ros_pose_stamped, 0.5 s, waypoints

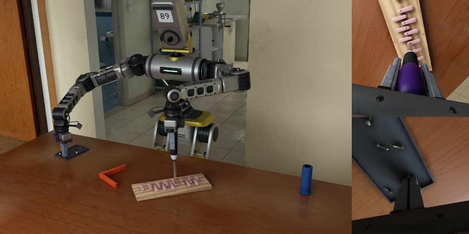R 443 -423 15, 0 0 -100, 41 91 0, 2. L 495 206 196, 0 0 -100, -97 -26 0, 34. Base. Camera 1817 891 829, -84 -43 -33, -45 89 -2
right_pose: {position: {x: 0.4429, y: -0.4229, z: 0.0150}, orientation: {x: 0.210, y: 0.978, z: 0.001, w: 0.001}}
right_gripper: {position: 0.0018}
left_pose: {position: {x: 0.4951, y: 0.2065, z: 0.1958}, orientation: {x: -0.793, y: 0.609, z: 0.003, w: 0.000}}
left_gripper: {position: 0.0343}
base: {forward: 0.0000, left: 0.0000, turn_left: 0.000}

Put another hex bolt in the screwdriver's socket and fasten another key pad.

right_pose: {position: {x: 0.4429, y: -0.4228, z: 0.0141}, orientation: {x: 0.203, y: 0.979, z: 0.001, w: 0.000}}
right_gripper: {position: 0.0032}
left_pose: {position: {x: 0.4961, y: 0.2069, z: 0.1957}, orientation: {x: -0.796, y: 0.606, z: 0.002, w: -0.001}}
left_gripper: {position: 0.0239}
base: {forward: -0.0006, left: 0.0000, turn_left: 0.000}
